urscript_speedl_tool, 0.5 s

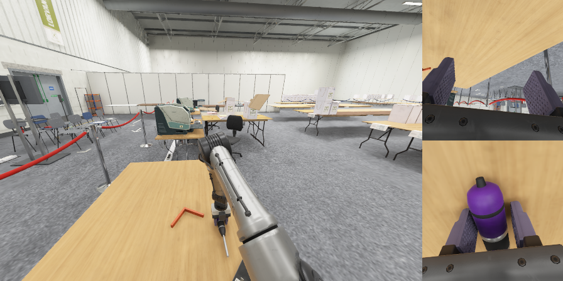R 51 663 575, 0 100 0, 99 0 13, 47. L -287 407 -362, -21 87 45, -91 0 -42, 94. Base. Head -85 19. Camera 1441, 0 33 94, 100 0 0

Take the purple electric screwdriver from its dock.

speedl(in_tool([-0.031, -0.002, 0.006, 0.00, 0.00, 0.00]), a=5) # right
rq_move(126) # right
speedl(in_tool([0.000, 0.000, 0.000, 0.00, 0.00, 0.00]), a=5) # left
rq_move(0) # left
set_base([0.000, 0.000, 0.000])
set_head([0.00, 0.00])
